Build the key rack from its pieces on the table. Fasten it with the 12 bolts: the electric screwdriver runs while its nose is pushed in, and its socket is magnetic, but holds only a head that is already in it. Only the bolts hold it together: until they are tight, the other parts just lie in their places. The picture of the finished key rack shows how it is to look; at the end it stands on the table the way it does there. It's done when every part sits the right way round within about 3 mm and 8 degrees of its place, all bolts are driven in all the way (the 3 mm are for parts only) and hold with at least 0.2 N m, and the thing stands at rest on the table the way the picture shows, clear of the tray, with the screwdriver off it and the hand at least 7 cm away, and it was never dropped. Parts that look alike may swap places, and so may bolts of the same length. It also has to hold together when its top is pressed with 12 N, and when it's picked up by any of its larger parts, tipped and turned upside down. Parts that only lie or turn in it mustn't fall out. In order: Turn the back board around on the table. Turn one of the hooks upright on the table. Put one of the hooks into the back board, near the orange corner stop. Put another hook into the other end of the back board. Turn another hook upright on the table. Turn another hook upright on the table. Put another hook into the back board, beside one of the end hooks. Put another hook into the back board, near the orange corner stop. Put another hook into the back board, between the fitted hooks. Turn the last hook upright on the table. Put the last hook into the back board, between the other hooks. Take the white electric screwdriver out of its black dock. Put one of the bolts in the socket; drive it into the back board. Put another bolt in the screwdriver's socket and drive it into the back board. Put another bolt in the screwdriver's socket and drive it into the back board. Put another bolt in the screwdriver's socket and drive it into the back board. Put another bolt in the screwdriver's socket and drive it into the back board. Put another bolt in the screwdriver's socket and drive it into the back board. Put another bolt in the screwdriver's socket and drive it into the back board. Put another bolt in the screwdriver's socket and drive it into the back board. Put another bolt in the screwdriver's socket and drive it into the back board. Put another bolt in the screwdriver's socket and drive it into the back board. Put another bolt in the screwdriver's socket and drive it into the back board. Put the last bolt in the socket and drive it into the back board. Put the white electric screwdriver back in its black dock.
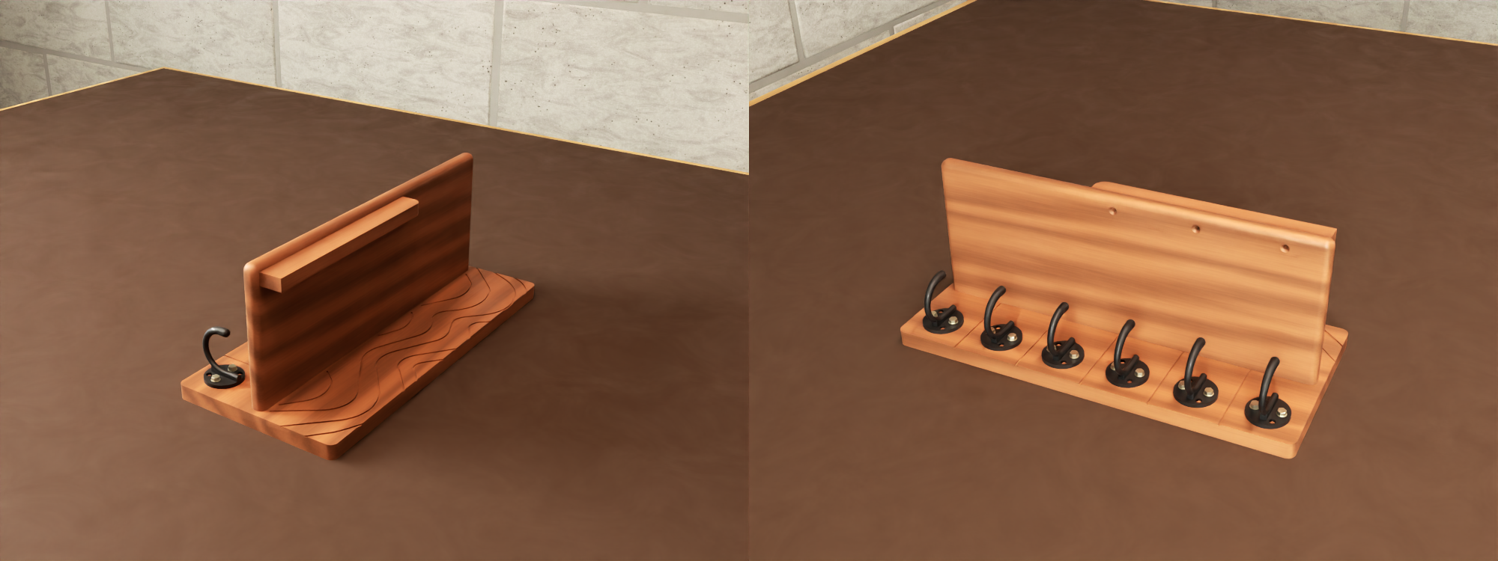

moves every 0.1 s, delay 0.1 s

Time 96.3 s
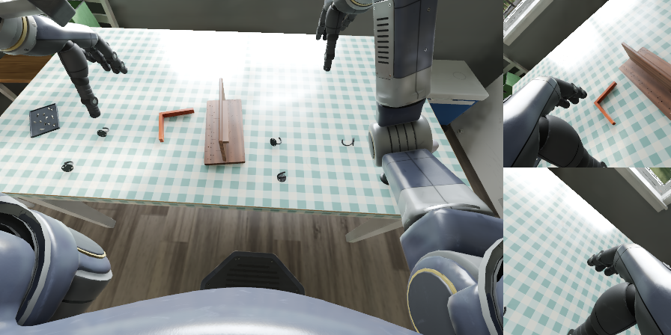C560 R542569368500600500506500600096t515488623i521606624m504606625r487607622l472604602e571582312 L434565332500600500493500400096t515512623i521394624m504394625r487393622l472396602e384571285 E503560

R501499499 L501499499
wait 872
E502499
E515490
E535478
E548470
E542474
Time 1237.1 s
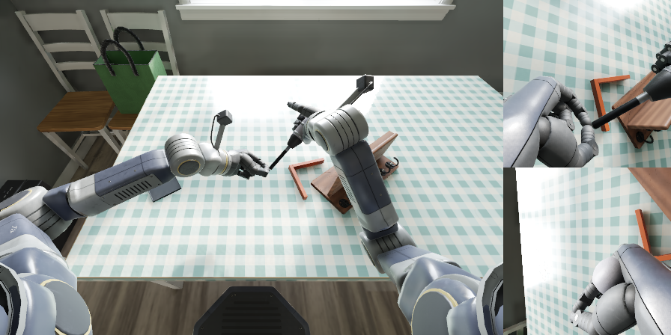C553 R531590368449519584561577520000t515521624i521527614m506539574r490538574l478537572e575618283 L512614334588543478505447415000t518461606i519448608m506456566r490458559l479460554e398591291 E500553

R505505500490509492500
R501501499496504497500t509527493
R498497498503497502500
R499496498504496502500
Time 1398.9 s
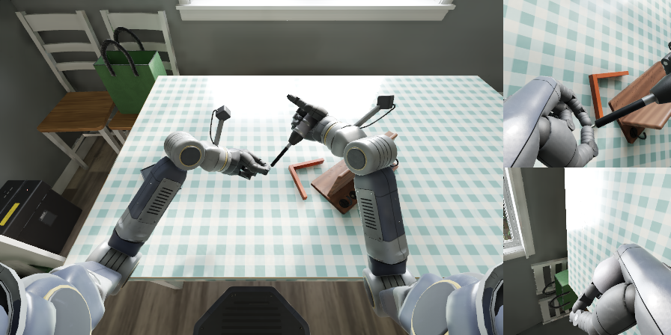C553 R528582366425478563529575560000t515522624i521527614m506539574r490538573l478537572e574627265 L513613334589537474503439421000t517461606i519449608m507456566r490459559l478459554e424622277 E500553

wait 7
Rt510527492
hold
hold
Rt509527492
hold
hold
hold
hold
hold
L500500499
Lt500499499i500501500
Lt500501500i500499500
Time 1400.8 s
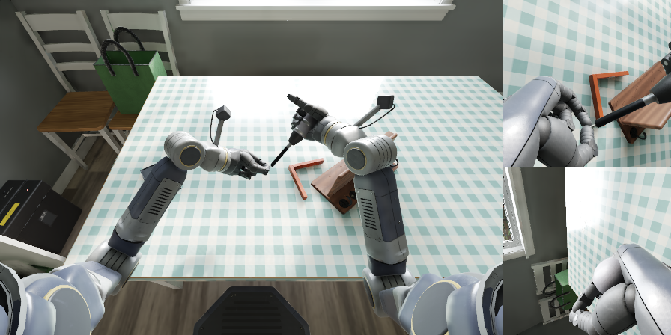C553 R528582366425478563529575560000t516521624i521527614m506539574r490538573l478537572e574627265 L513613334589537474503439421000t518461606i519448607m507456566r490459559l478459554e424622277 E500553

Lt500502500i500498500
Lt500503500i499496500
Lt500507500i499491500m500500502r500500501l500500501
Li499491500m500501505r500500502l500500502
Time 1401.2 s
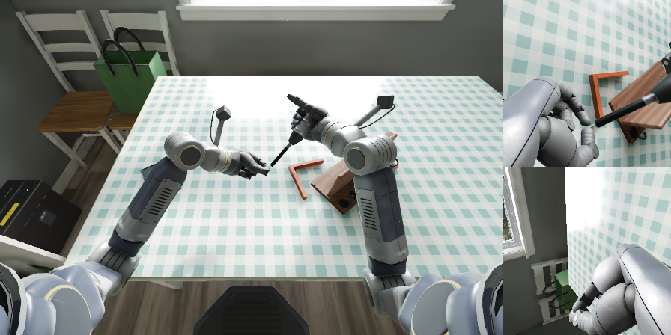C553 R528582366425478563529575560000t516521624i521527614m506539574r490538573l478537572e574627265 L513614334589537474503439421000t517463606i519446607m507456566r490459559l478459554e424622277 E500553

Lt500504501m500500505
Lm500500505r500500502l500500502
R503495501 L497502497r500500502
R507491504 L492506494l500500502
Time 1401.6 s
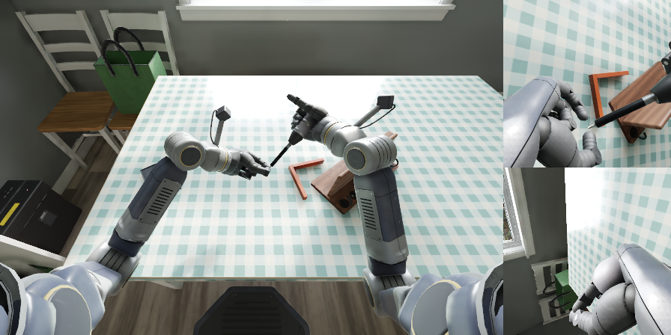C553 R527582366425478563529575560000t516521624i521527614m506539574r490538573l478537572e574627265 L513614334589537474503439421007t517469606i518437607m507456572r490459561l478459556e424622277 E500553

R512490501500498498500 L484509494501504502500m500500501r500500502
R517490493501497497500e513496499 L477510497503508505500
R521492487505494494500 L469510504505514508500r500501503l501501502
R523494482508489490500 L462510510507520511500t500498500i500501500
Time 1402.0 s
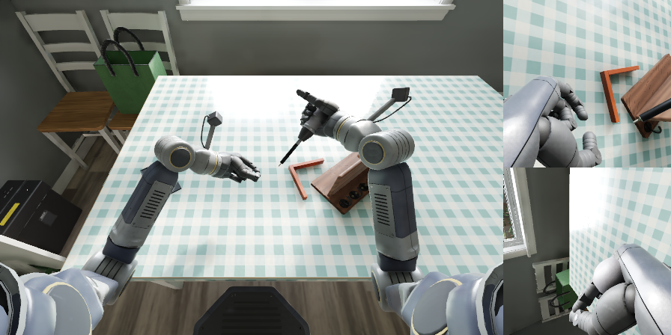C553 R534578365423479560529572563000t516521624i521527614m506539574r490538573l478537572e578626266 L505618332585542468499441419007t517469606i518437607m507457574r490459564l478460558e423624272 E500553

R522495479510486488500 L457510513509522512500r500501501e475479519
R520495476513485488500 L455511514511523511500t500497499i500503499m500500498r500500498l500500498
R519498472515483488500 L456510514512524511500t500497499m500500497r500500497
R521501469516483489500 L458508514513524510500m500500497r500500497l500500497
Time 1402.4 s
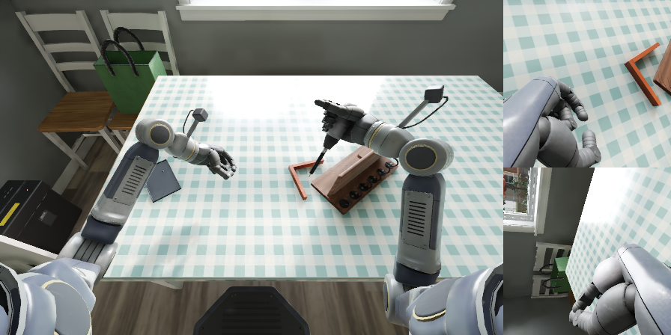C553 R542577355409485539525555580000t516521624i521527614m506539574r490538573l478537572e581626259 L485624338563560451480451415004t517467606i518439607m507457573r490460565l479460558e413616279 E500553

R523505466517482489500 L458507514515524509500i500501500m500500497r500500497l500500498
R523509464519481490500 L458508514516524508500i500501500m500500497r500500497l500500498
R523514462520481491500 L459509515516524506500t500499500i500501500m500500497l500499498e486484507
R525518460521481492500 L459509515516525505500t500502501i500499501m499500505r500500505l500501504
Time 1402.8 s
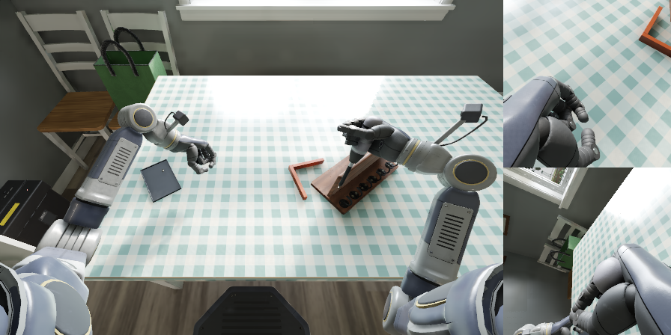C553 R552580340401492511508528596000t516521624i521527614m506539574r490538573l478537572e580628252 L466628345535578449455466418001t517465606i518441607m507457569r491460561l479460555e407609283 E500553

R521521467519482494500 L458510514517525503500t500502501
R515524479516485496500 L458511513517525502500r499499503
R507525489510490497500e501500498 L457511513517524500500r499500501
R499525496 L457511513517524499500
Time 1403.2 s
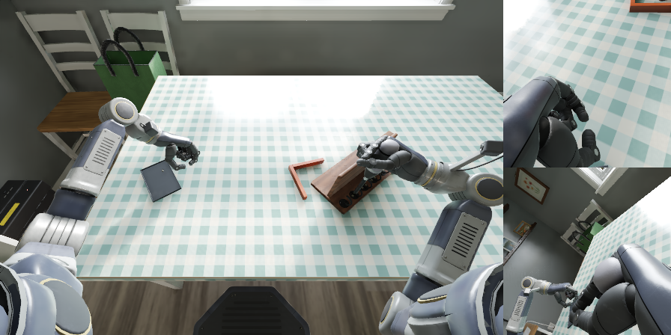C553 R560590327401500487487502599000t516521624i521527614m506539574r490538573l478537572e578628250 L447633352515591460427483433003t517466606i518439608m506457574r490459565l478461560e402604285 E500553

R496522498 L457512513517524497500r500500501
R496519498500499499500 L458514512516524496500
R498513499 L464516510513520496500
L474518508510516497500
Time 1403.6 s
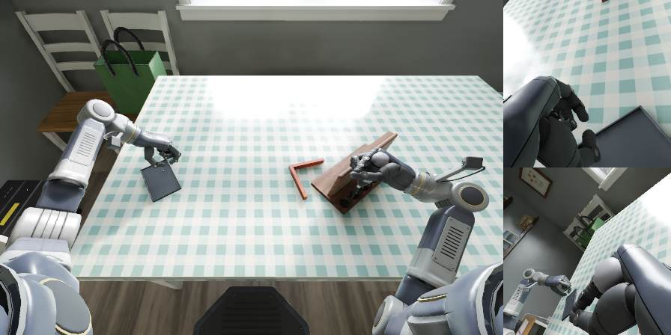C553 R559599327401500485485501599000t516521624i521527614m506539574r490538573l478537572e575630248 L429640359509597479408500460004t517467607i518439608m506457574r490460566l478461560e401600286 E500553

R500500499t508527492 L485518505506510498500
L494516500
L498510498501500500500
R500499498501500499500i503485487
